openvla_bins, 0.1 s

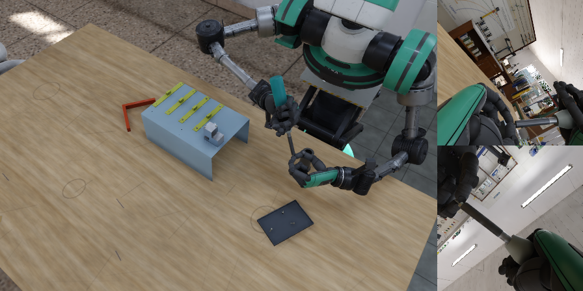R 156 -39 908, -37 56 -74, 90 2 -43, 0, tips 15 51 120, 23 45 124, 5 36 118, -10 39 72, -22 38 69. L 205 28 1003, -72 -65 24, 68 -58 45, 0, tips 17 -39 106, 19 -52 108, 6 -43 67, -10 -42 60, -22 -41 54. Base. Camera 1013, -1 -62 -78

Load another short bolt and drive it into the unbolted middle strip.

128 128 127 127 126 129 0 128 128 128 128 128 128 128 128 128 128 128 128 128 128 128 128 128 128 128 128 128 0 128 128 128 128 128 128 128 128 128 128 128 128 128 128 128 128 128 128
